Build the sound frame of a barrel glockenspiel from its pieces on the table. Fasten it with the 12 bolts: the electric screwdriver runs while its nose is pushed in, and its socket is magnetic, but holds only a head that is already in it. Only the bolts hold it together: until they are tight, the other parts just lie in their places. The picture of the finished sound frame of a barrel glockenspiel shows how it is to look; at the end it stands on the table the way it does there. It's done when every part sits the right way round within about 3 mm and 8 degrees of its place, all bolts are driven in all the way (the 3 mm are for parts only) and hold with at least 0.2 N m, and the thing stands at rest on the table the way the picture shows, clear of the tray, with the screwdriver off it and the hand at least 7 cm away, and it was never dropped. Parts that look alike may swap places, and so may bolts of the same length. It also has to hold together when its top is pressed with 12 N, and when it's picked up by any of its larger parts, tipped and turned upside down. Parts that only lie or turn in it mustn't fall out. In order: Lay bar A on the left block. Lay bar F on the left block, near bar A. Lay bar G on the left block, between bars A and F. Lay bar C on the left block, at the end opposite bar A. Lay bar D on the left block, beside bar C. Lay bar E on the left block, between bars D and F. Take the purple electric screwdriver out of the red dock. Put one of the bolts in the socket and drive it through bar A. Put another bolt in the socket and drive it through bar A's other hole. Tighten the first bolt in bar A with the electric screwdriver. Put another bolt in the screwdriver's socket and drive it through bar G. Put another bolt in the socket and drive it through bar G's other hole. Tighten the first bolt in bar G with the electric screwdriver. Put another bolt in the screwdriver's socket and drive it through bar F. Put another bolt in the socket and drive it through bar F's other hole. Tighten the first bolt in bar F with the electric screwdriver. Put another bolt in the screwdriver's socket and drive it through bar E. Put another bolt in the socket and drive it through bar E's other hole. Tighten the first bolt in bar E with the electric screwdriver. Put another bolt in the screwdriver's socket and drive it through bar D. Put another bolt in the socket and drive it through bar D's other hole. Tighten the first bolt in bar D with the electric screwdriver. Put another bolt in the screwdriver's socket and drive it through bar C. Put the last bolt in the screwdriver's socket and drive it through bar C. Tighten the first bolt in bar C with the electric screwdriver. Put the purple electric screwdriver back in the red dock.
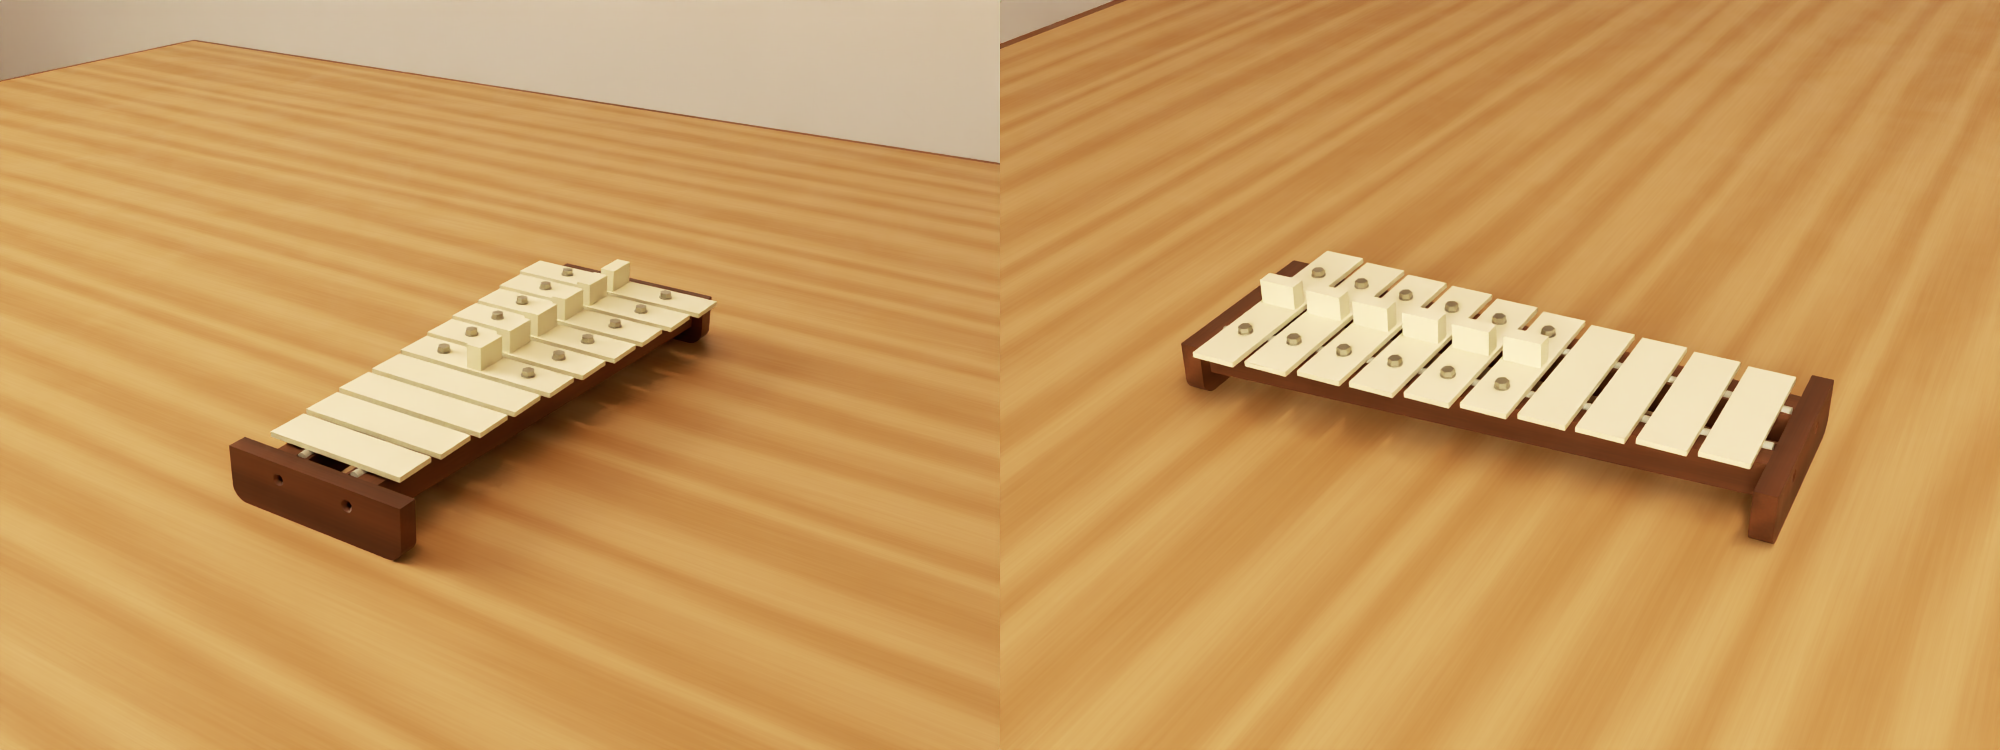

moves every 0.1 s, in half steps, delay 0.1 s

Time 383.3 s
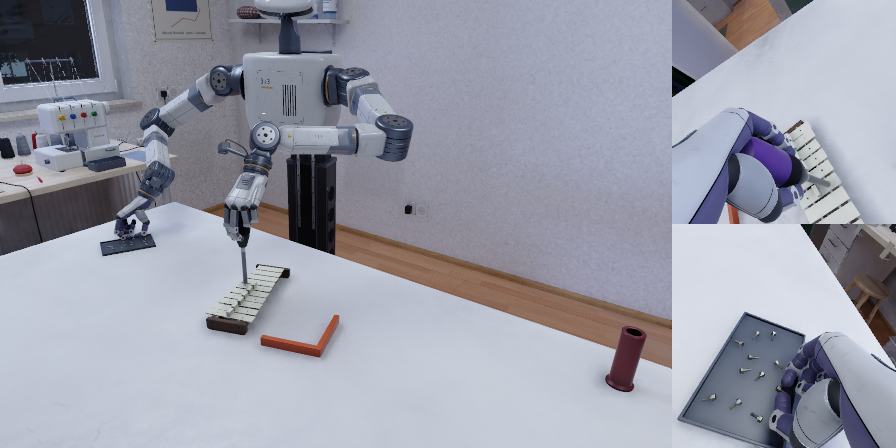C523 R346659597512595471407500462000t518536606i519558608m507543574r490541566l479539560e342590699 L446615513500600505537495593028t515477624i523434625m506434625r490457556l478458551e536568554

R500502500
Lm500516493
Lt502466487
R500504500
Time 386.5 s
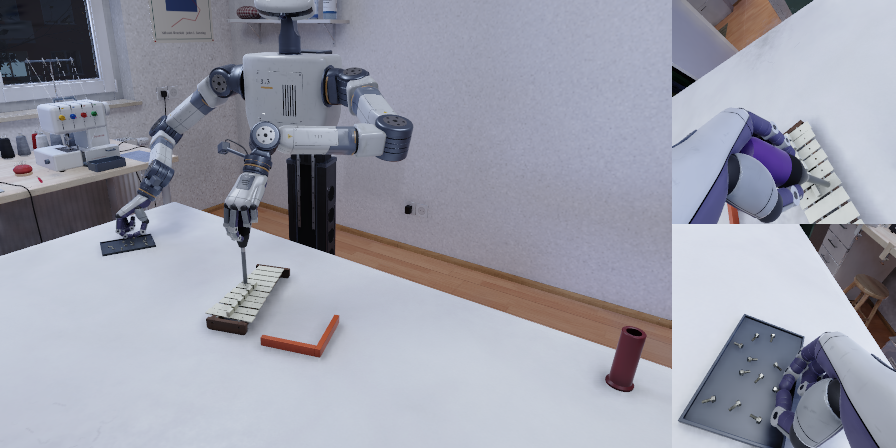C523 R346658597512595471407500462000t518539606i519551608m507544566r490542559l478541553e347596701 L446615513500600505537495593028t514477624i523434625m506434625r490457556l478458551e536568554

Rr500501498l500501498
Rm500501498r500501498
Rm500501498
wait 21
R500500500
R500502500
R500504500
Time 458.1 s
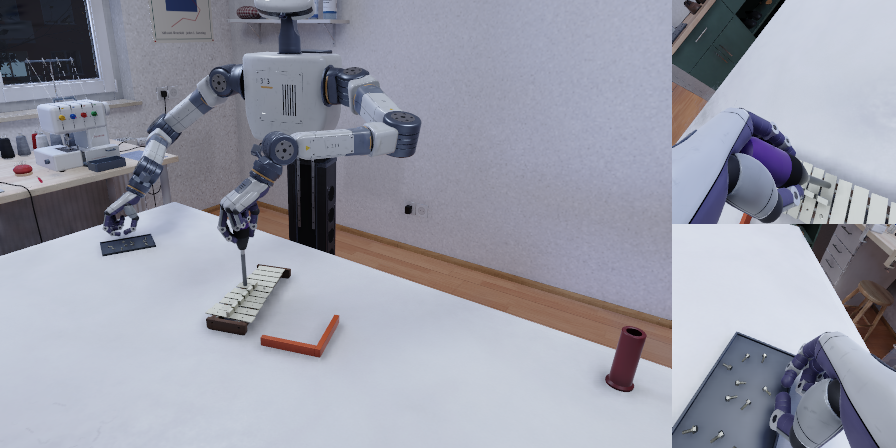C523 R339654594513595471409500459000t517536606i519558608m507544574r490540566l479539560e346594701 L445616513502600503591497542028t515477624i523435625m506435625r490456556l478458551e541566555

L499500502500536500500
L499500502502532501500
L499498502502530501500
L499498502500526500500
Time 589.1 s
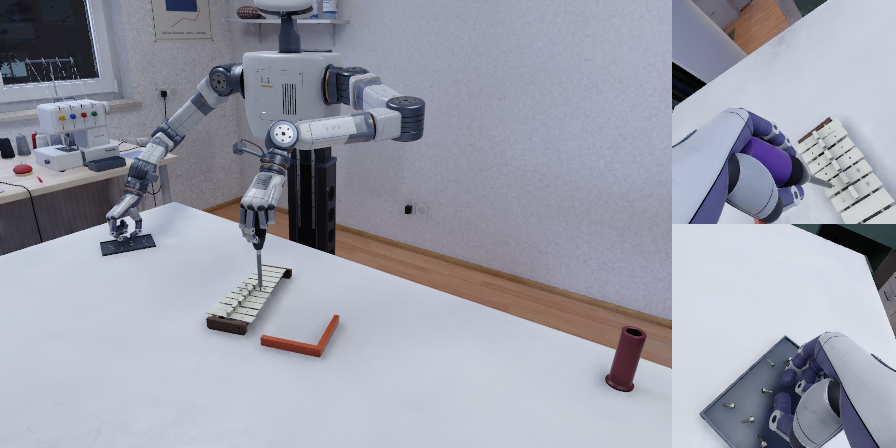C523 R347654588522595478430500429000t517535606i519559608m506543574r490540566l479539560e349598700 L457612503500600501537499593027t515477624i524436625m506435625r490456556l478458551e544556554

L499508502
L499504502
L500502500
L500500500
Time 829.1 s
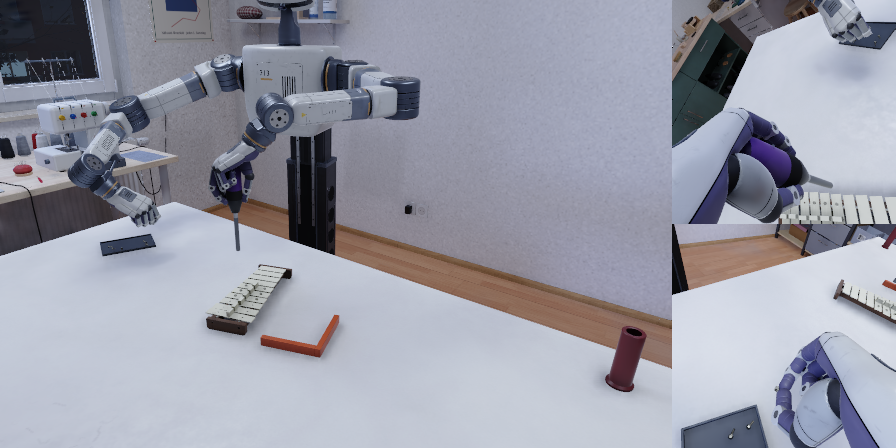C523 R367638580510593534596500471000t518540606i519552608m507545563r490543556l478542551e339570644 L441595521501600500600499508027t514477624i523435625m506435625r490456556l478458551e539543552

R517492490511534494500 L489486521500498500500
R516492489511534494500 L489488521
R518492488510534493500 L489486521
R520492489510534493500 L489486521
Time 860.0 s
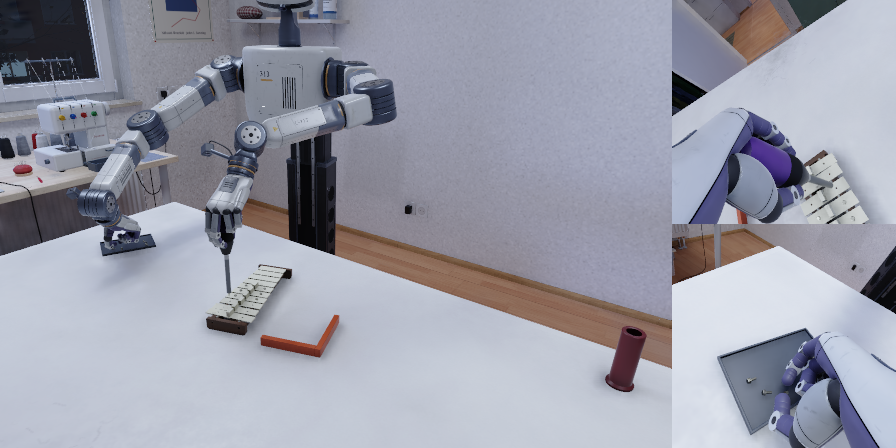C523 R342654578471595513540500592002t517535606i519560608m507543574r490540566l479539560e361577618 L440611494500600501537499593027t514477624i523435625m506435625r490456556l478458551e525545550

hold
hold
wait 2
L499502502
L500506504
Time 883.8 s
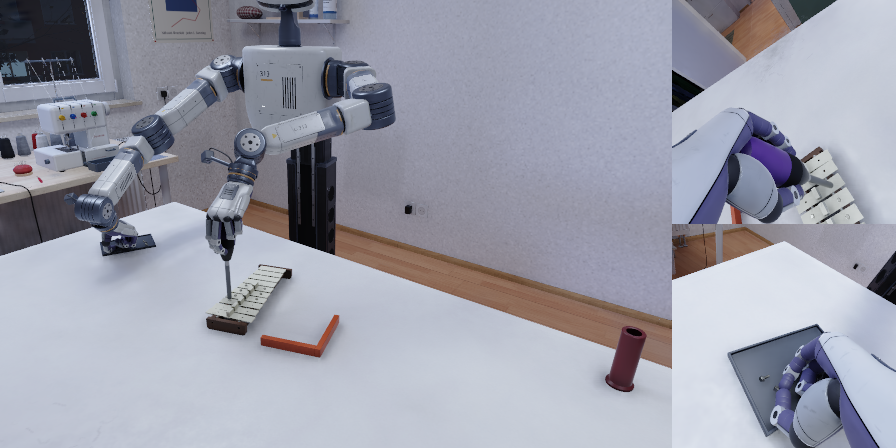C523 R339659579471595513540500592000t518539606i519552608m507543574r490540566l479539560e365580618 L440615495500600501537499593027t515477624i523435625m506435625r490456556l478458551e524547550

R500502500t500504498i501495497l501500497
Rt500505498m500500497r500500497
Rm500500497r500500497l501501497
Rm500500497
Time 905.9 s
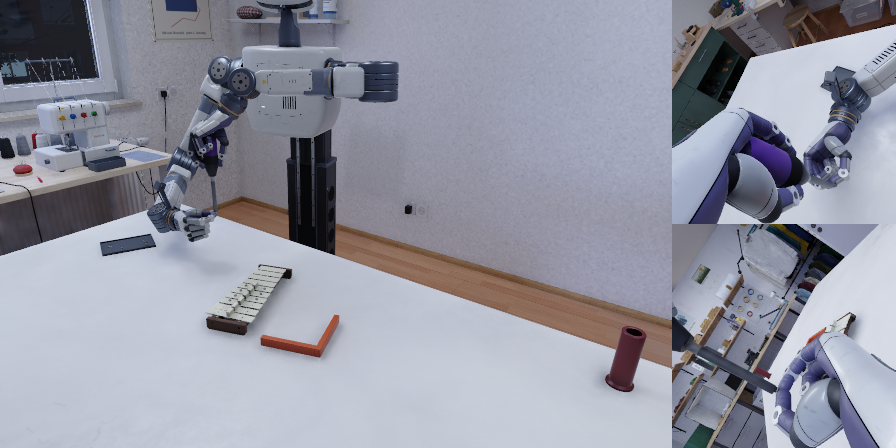C523 R422622556598483497497500400000t518539606i519551608m507545563r490543556l478542551e372615662 L420585557501600499599499513027t515477624i524435625m506435625r490456556l478458551e526534550

Lt504465486
L502500501t504465487
L500500504
L500500504500498500500
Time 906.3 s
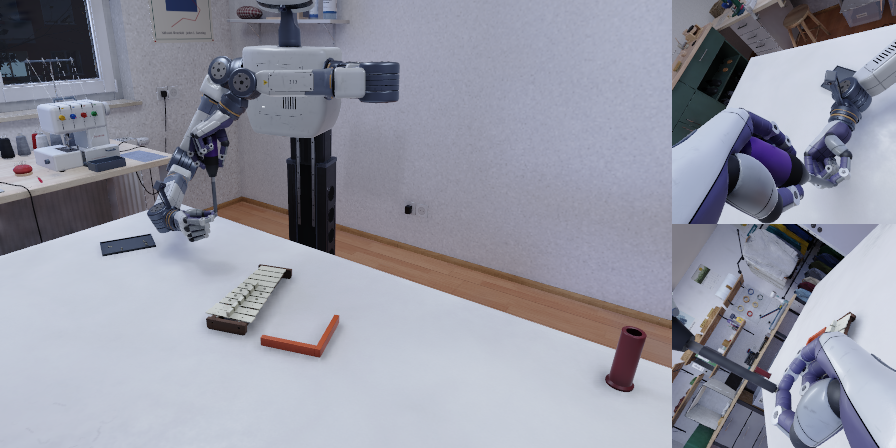C523 R423622556599483497497500400000t518539606i519551608m507545563r490543556l478542551e372615662 L421585557501600499599499513027t515477624i524435625m506435625r490456556l478458551e526534550

L498500504500494500500
L497500501500492500500
L496500500500488500500
L496500498502484501500
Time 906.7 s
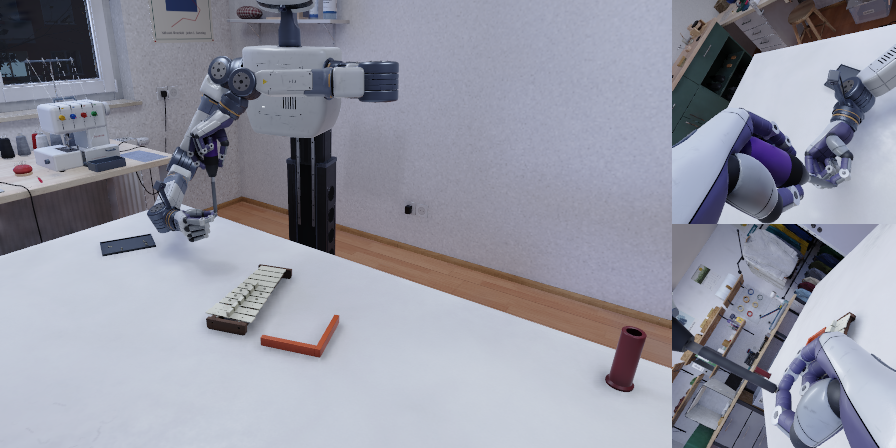C523 R422622556598483497497500400000t517539606i519551608m507545563r490543556l478542551e372615662 L420585557501600499598499519027t515477624i524436625m506435625r490456556l478458551e526533550

L499500497502482501500
L501500498500478500500
L503498499500472500500
L502498501499468502500
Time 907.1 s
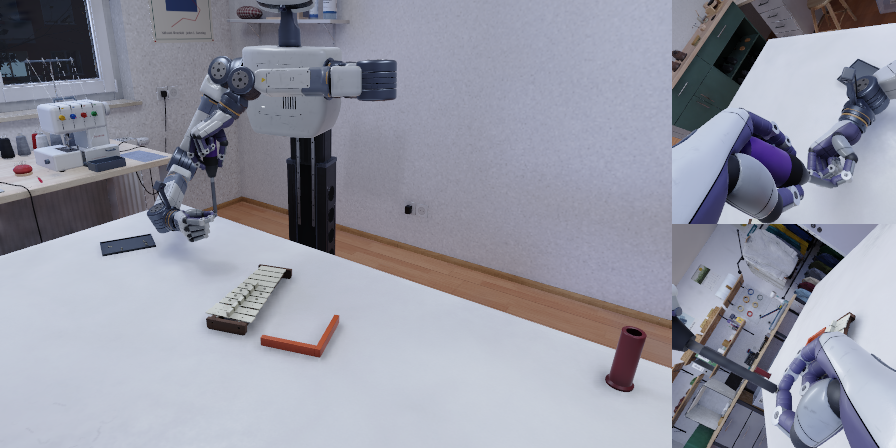C523 R422622556598483497497500400000t517539606i519551608m507545563r490543556l478542551e372615662 L421585557502600500594499535027t515477624i524435625m506435625r490456556l478458551e524533550

L501498503499464502500
L499498502500464500500
L500500500500468500500t505465486e480490500
L500500500500474500500
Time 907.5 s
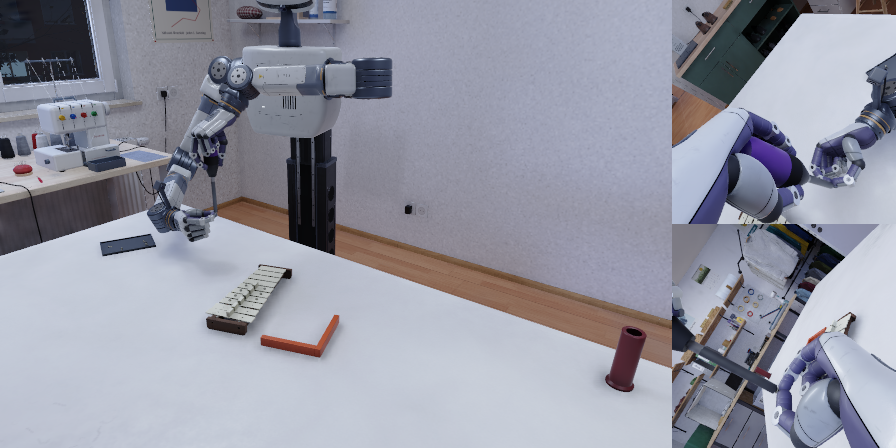C523 R422622556598483497497500400000t517539606i519551608m507545563r490543556l478542551e372615662 L421585557501600500582499558027t515477624i524436625m506435625r490456556l478458551e521531550

L500500500500480500500
L500500500500486500500
hold
hold
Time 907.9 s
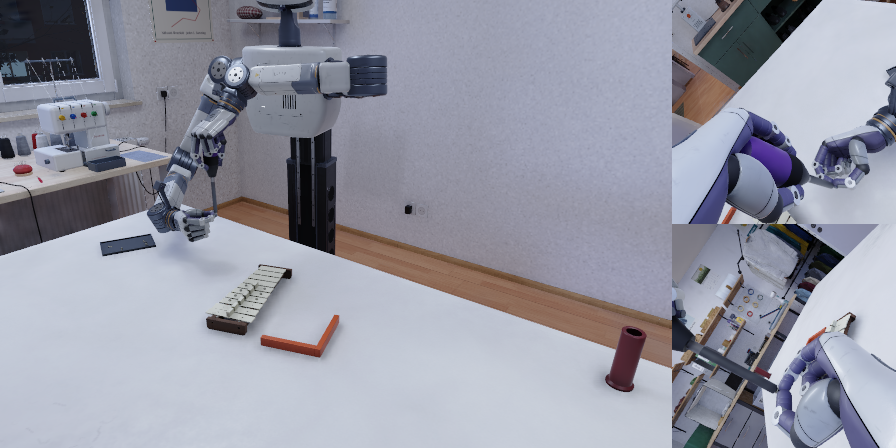C523 R422622556598483497497500400000t517539606i519551608m507545563r490543556l478542551e372615662 L421585557501600500575499566027t515477624i524436625m506435625r490456556l478458551e519531550

hold
hold
Rt504519487
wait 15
L497500501
hold
L501500503
hold
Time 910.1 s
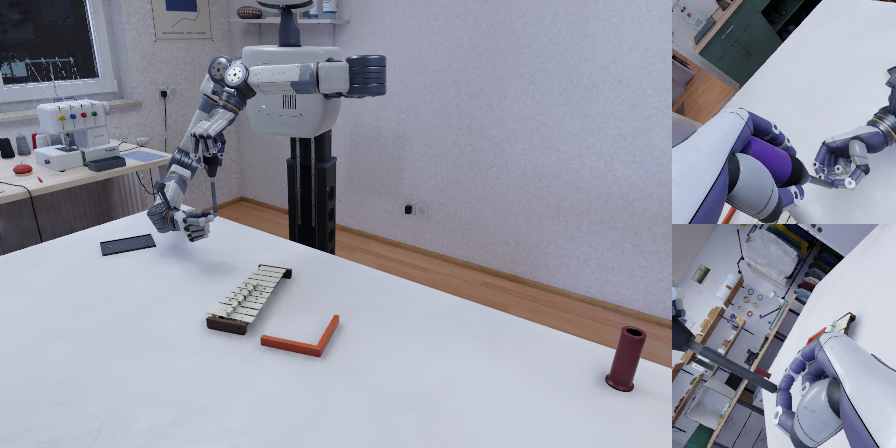C523 R422622556598483497497500400000t517539606i519551608m507545563r490543556l478542551e372615662 L420586557502600500575499566027t515477624i524436625m506435625r490456556l478458551e519530550

L503500503i497516494
L500500504499498502500
L497500503500494500500
L496500500502492501500
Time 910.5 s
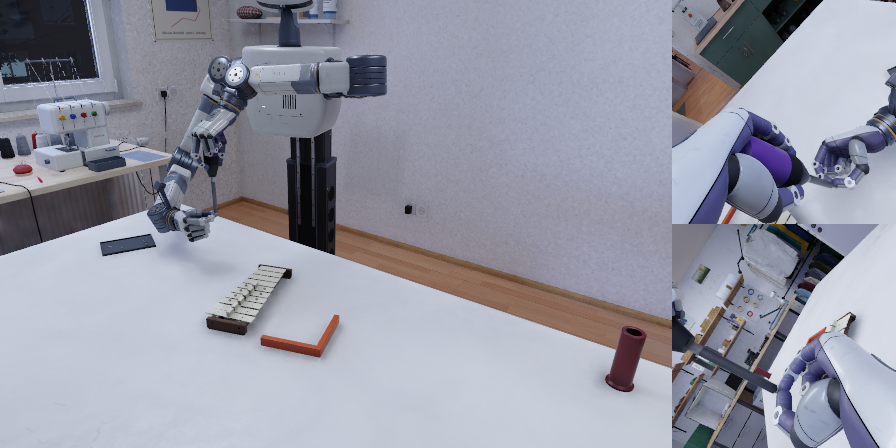C523 R422622557598483497497500400000t517539606i519551608m507545563r490543556l478542551e372615662 L421585557501600499574500567027t515477624i524435625m506435625r490456556l478458551e518530550

L496500498502488501500
L498500499499484502500t504465487
L499500497499480502500
L501500498499478502500
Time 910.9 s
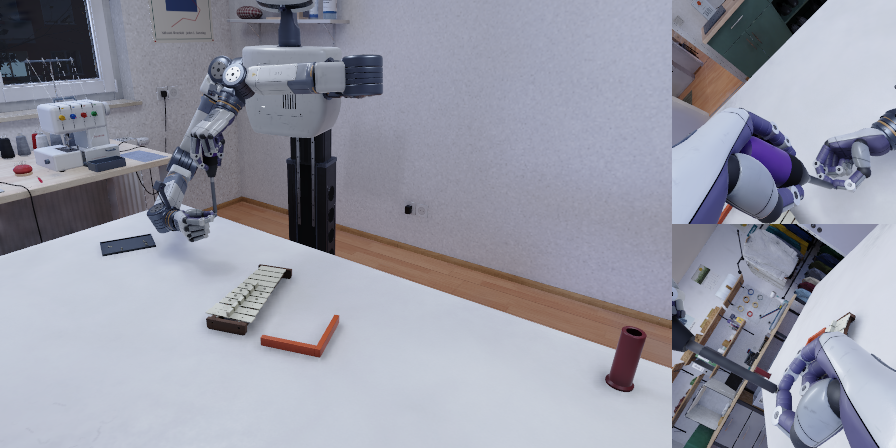C523 R422622556598483497497500400000t517539606i519551608m507545563r490543556l478542551e372615662 L420586557501600499567499574027t515477624i523436625m506435625r490456556l478458551e515530550

L503500499499472502500e481492503
L502500501499468502500
L502498501500464500500
L499496502499464502500
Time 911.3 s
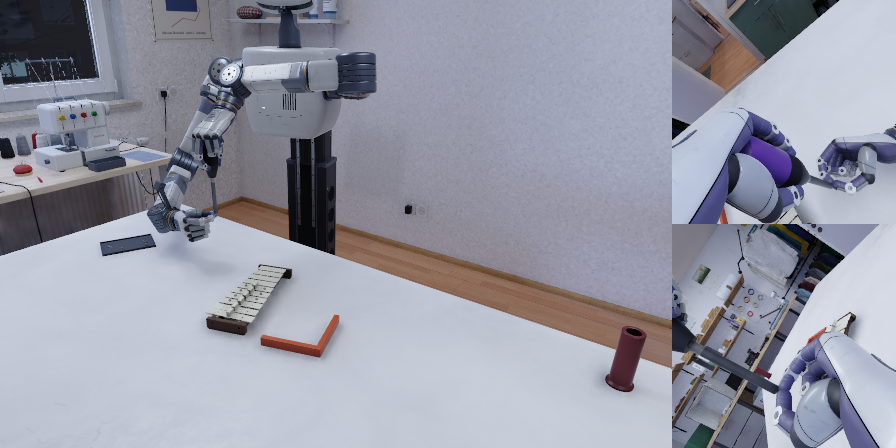C523 R422622556598483497497500400000t517539606i519551608m507545563r490543556l478542551e371615662 L421586557501600500550499587027t515477624i523435625m506435625r490456556l478458551e510529550

L499498502499468502500
L500498500500472500500
L500498500500478500500
L500498500499486502500
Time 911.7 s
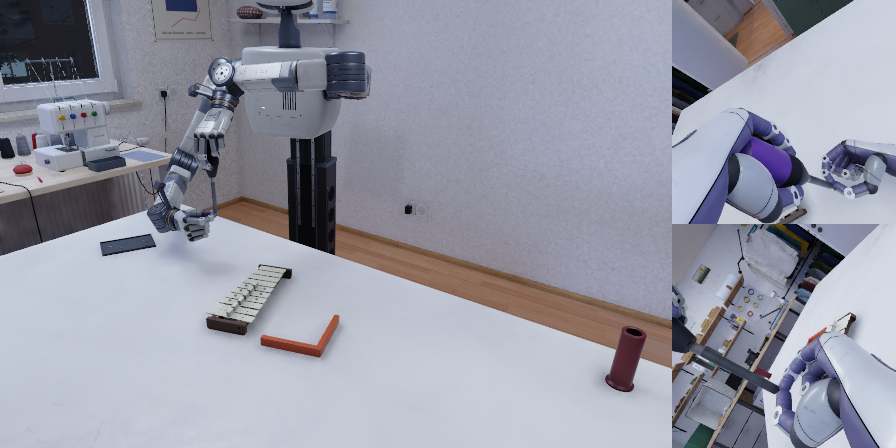C523 R422622556598483497497500400000t517539606i519551608m507545563r490543556l478542551e371615662 L421586557501600500529500596027t515477624i523435625m506435625r490456556l478458551e505529551

hold
L500498500500498500500
hold
hold
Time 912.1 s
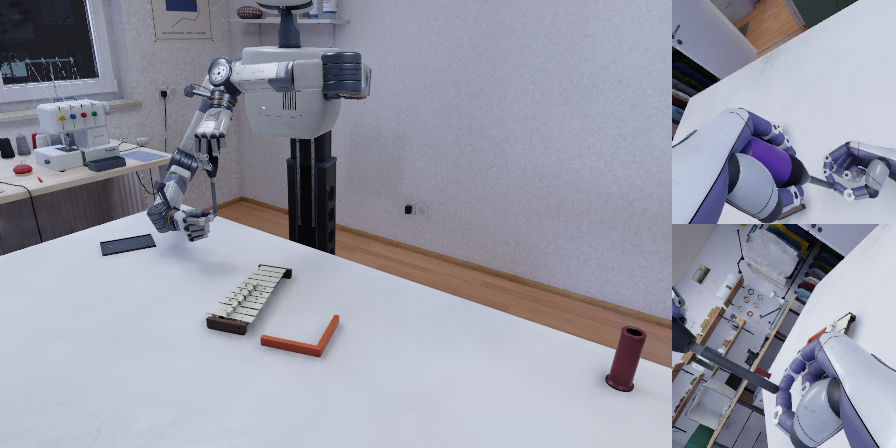C523 R422622556598483497497500400000t517539606i519551608m507545563r490543556l478542551e371615662 L421586557501600500525500597027t515477624i523435625m506435625r490456556l478458551e504529551

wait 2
Rt503515490i503486489l500500499
Rt503511494i502490493
Rt503508496i502492495
Rt502506497i501494496
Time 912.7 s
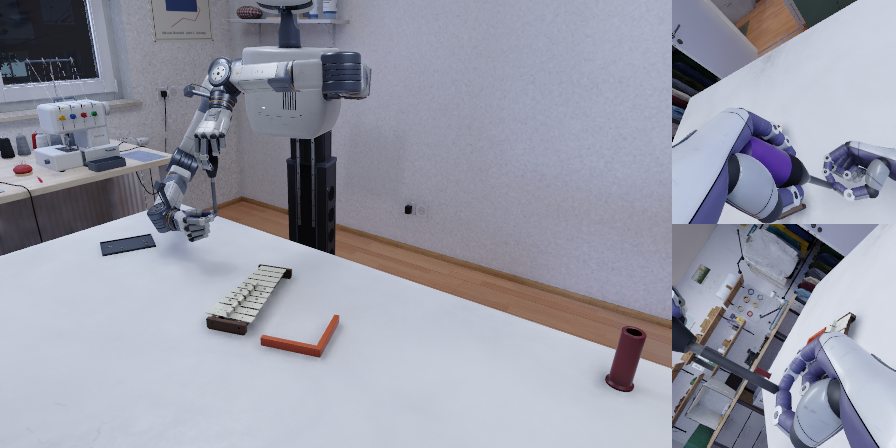C523 R422622556598483497497500400000t518539607i519551608m507545563r490543556l478542550e371615662 L421586557501600500525500597027t515477624i523435625m506435625r490456556l478458551e504529551

Rt502504498i501495497
R500502500i501496497m500500501r500500501l501500501
R500506500t501503499i501497498m500500502r500500502l501500502
R500508500t500502499m500499503r500499503l501499503
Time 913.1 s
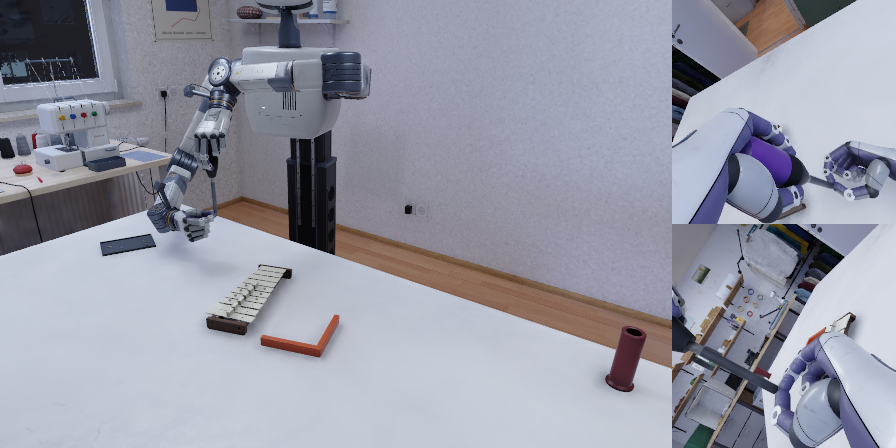C523 R422622556598483497497500400000t519539607i519551608m507545563r490543556l478541551e372615662 L421586557501600500525500597027t515477624i523435625m506435625r490456556l478458551e504529551

R500512500i500498499m500499504r500499503l501499503
R502514501m499499504r500499503l500499503
R502512501m499500504r500499503l500499503
R500510500t499501499i500500499r500499503
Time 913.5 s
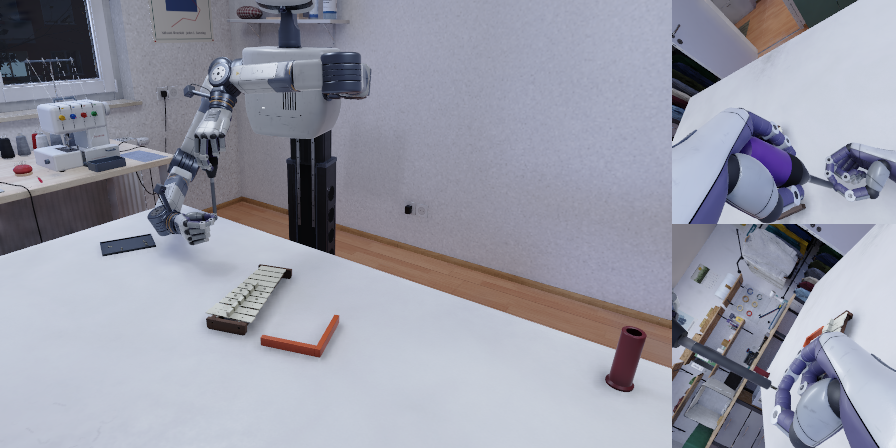C523 R423625556599483497497500400000t518539606i519550608m506544568r490541560l479540555e373616661 L421586557501600500525500597027t515477624i524435625m506435625r490456556l478458551e504529551

R500506500m500500503l500500502
R500502500r500500502 Lt503465487
hold
Ri500499500m500500501l501500501
R500500500m500500501
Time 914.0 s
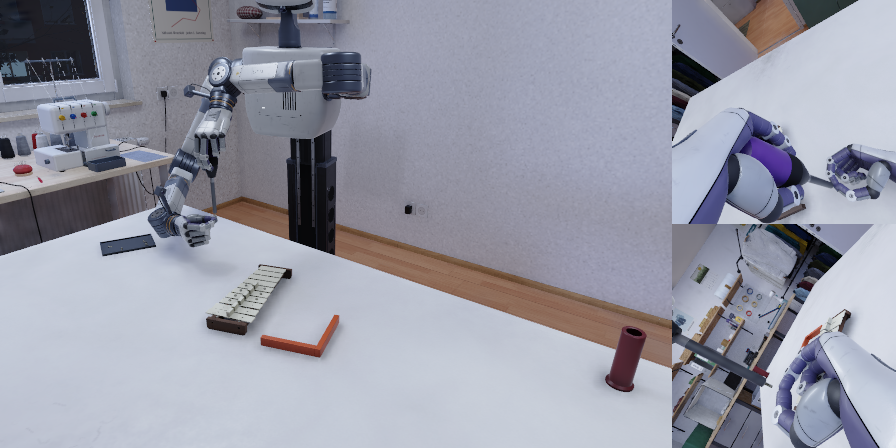C523 R422626556599483497497500400000t517540606i519550607m506543571r490541563l479540557e373616661 L421586557501600500525500597027t515477624i524435625m506435625r490456556l478458551e504529551

hold
hold
hold
Rr500500501
Rm500500501
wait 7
Lt502465487
hold
Li497516495
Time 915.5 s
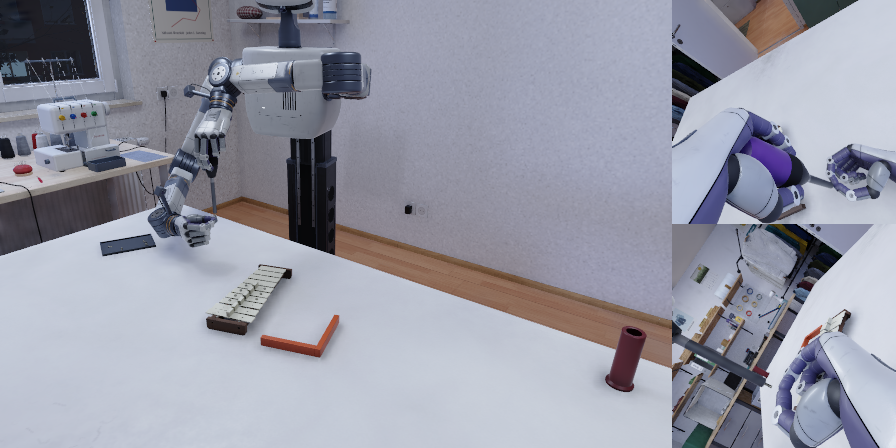C523 R422626556599483497497500400000t517540606i519550607m506543572r490541564l479540557e373616661 L421586557501600500525500597027t515477624i524435625m506435625r490456556l478458551e504529551

hold
hold
hold
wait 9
R488502508t501504498i501497498l500499500 L504496495
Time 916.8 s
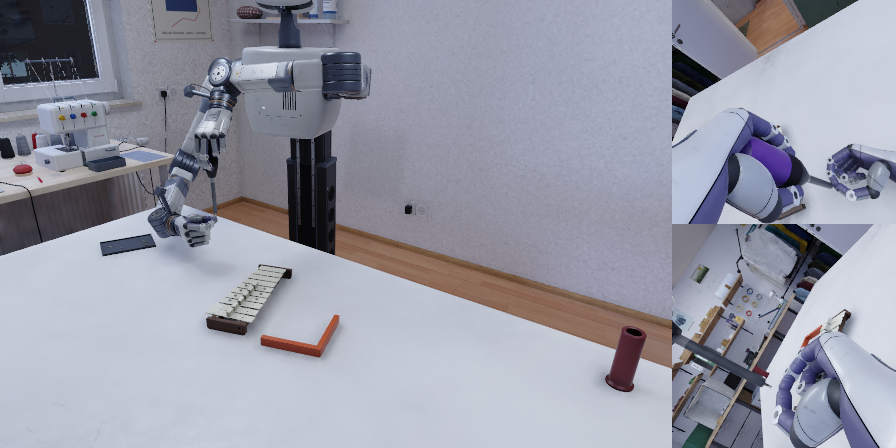C523 R422626556599483497497500400000t517540606i519550607m506543572r490541564l479540557e373616661 L421586557501600500525500597027t514477624i523435625m506435625r490456556l478458551e504529551

R458504521t501510495i502491495m500501498r500500498l500500499 L510496482500502500500
R437504538t502516490i503486490m500500497r500500497l500500498e484492532 L517496466e532496497
R441504555t503518488i504484488m500500497 L525502448500504500500
R445506570t502516490i503487490m500500497r500500497l500500498 L534508432500504500500
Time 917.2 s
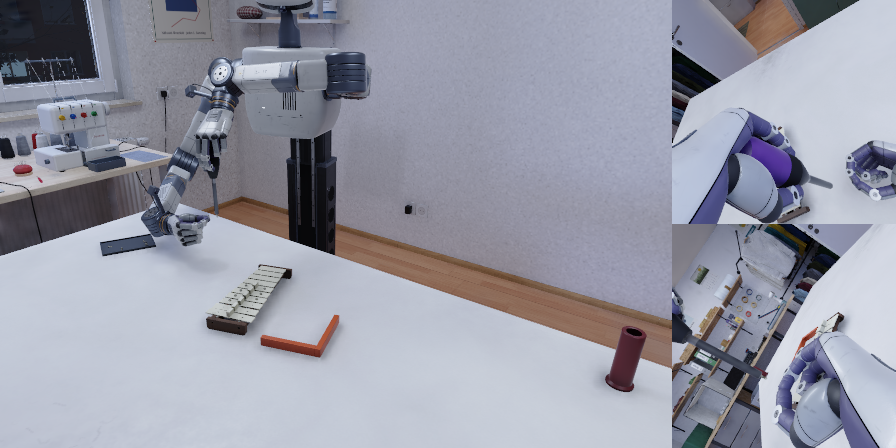C523 R413627562599483497497500400000t517540606i519550607m507543570r490541562l479540556e370615668 L423586551501600500526500597027t514477624i523435625m506435625r490456556l478458551e510529550

R442508577t503517489i504486489m500500497r500500497l500501498 L538514423502504501500
R433510578500500500500m500500497l500501498e485490563 L541516417499504502500e562510499
R425514572499504502500m500500497r500501497l500501498e494492559 L542520414499504502500
R428512560500510504500t502514491i503488491m500500497l500501498 L542522414500504500500
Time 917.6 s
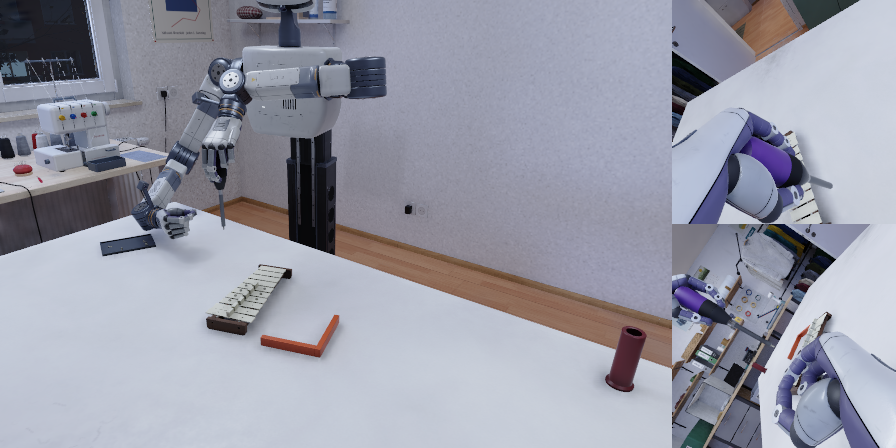C523 R399629578599484496496500400000t517541606i519550607m507543566r490541559l479541554e366613682 L432589534501600500529500596027t514477624i523435625m506435625r490456556l478458551e523532550

R444506543501520512500t502516490i503486490m500501498r500501498l500501498 L542524414500504500500
R461502529502526516500t503516489i504486489r499501498 L540524415499504502500i499516495
R465502524504530517500i503486489m500501499 L540528415499504502500
R467504520504532517500t502515490i503487490m500501500r499501500 L540530415500504500500e524514504
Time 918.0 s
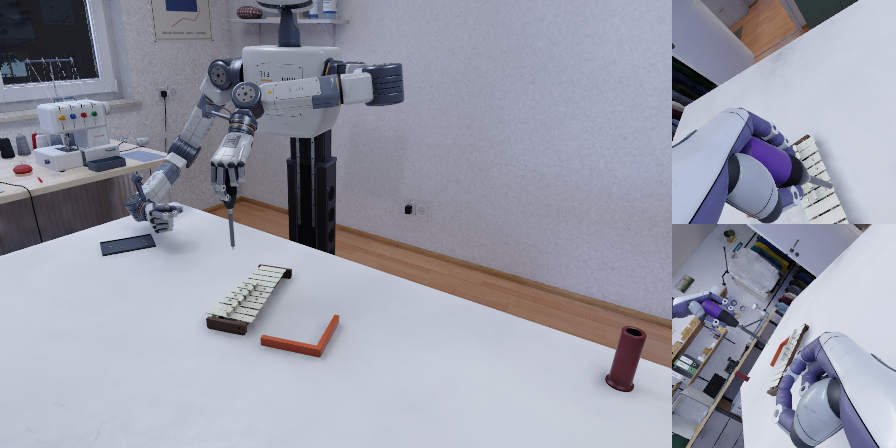C523 R388631586598493480480500402000t517541607i519550608m507544564r490542557l478542552e365609696 L440595516500600501532499595027t514477624i523435625m506435625r490456556l478458551e532537551

R468504519505532518500t502509494i502493495m500500502r500499502l500500501 L539530421500504500500
R469504517506532516500t501501498i500502499m500500506r500498507l501498505 L537528427497504501500
R471502516506534516500t500497500i499506500m500499509r500499505l501498507 L534532436497504501500
R477504514508532517500r500499503l500499504 L529534449500504500500
